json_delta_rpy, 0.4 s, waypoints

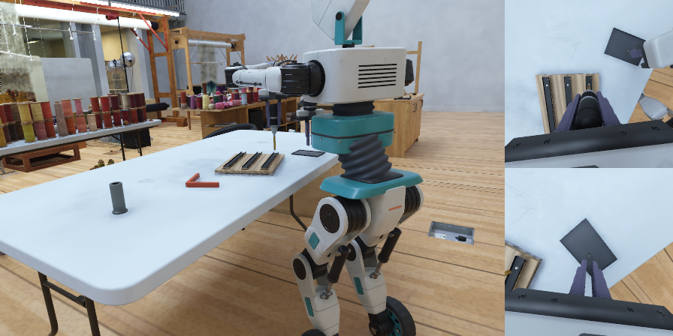R 487 -150 63, 0 0 -100, -35 -94 0, 12. L 510 45 174, 0 0 -100, -57 -82 0, 37. Base. Camera -877 878 409, 86 -44 -26, -47 -88 -5

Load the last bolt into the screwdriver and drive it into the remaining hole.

{"right": {"position": {"x": 0.4, "y": 0.0, "z": -19.7}, "rotation": {"roll": 0.0, "pitch": 0.0, "yaw": 1.7}, "grip": 0.12}, "left": {"position": {"x": -0.2, "y": 0.0, "z": 1.4}, "grip": 0.08}, "base": {"forward": -0.2, "left": 0.0, "turn_left": 0.0}}
